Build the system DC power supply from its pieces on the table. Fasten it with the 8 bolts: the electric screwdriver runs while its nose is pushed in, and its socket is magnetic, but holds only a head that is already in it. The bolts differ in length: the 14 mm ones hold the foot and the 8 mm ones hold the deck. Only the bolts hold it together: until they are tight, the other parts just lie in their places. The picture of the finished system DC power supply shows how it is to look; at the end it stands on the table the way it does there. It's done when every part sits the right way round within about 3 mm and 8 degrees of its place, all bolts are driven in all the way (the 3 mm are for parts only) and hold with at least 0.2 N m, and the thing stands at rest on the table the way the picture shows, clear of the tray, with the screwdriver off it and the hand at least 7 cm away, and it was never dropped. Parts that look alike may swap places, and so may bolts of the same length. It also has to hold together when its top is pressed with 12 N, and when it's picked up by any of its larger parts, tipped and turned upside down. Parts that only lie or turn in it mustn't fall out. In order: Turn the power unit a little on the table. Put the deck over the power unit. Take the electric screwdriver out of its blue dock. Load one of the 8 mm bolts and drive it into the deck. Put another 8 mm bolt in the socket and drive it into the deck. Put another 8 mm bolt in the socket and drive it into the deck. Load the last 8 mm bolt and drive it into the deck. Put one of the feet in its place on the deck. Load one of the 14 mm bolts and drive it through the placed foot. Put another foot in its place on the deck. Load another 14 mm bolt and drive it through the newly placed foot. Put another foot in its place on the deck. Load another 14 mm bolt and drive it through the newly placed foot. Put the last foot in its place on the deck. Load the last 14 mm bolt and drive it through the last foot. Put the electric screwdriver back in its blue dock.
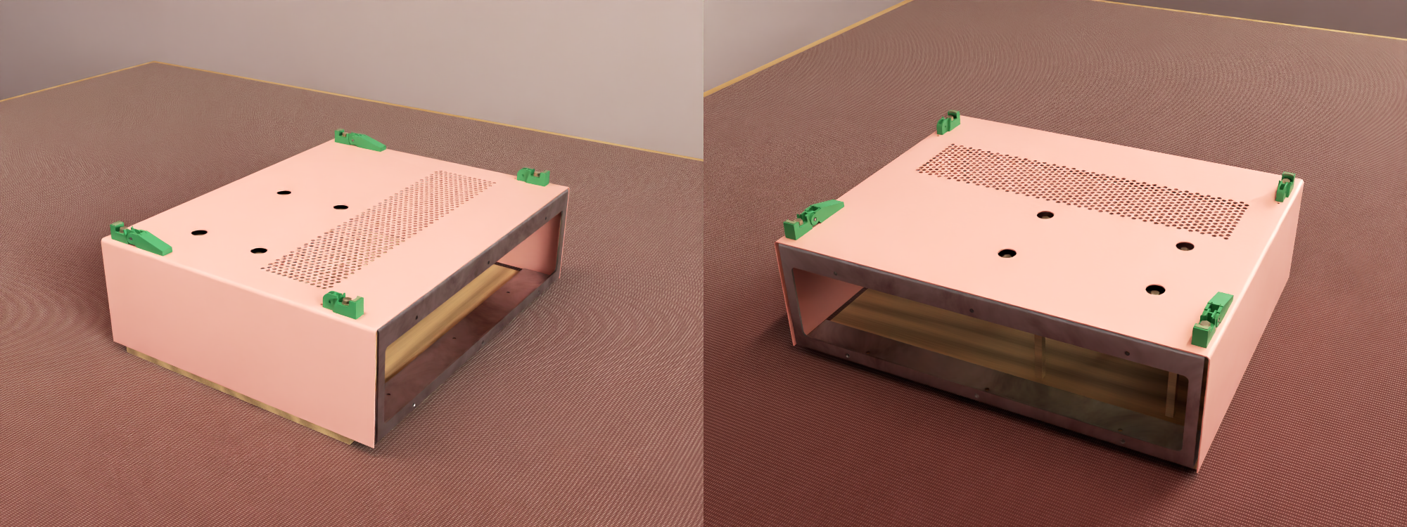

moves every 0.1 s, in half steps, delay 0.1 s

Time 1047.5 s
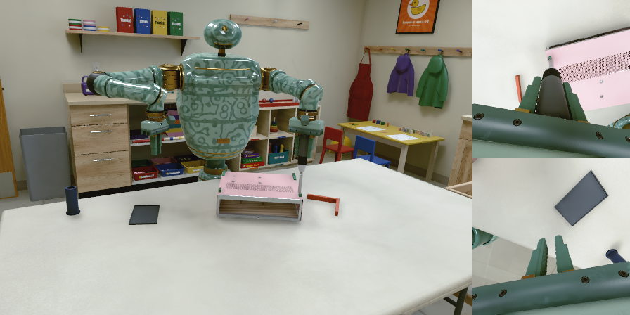C517 R425596563502600500460501408014e363537601 L560585543500600501412499548033e575537614

R483500497 L440482546
R492500499 L430490556
L421494562
L415494564
L414494565
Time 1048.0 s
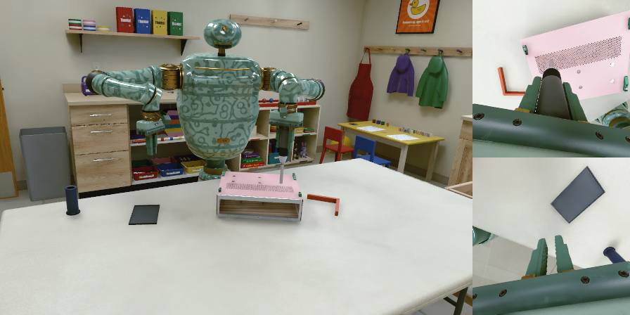C517 R422596562502600500460501408014e362537603 L541583557500600501412500548033e581536618

L409496566
L409498566
L410496563
L413492561
L413494561501500502500
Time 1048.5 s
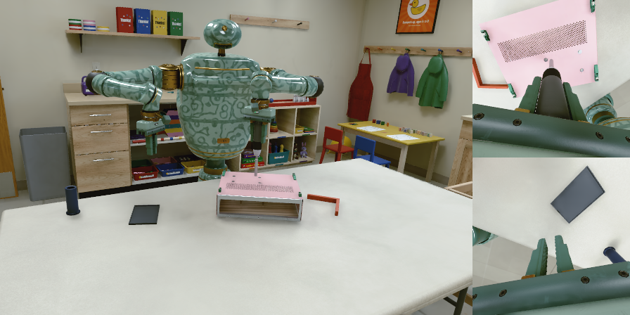C517 R422596562502600500460501408014e362537602 L518582574500600501412499548033e577532615

L416498558
L421504555
L428510550
L443512541
L461510531
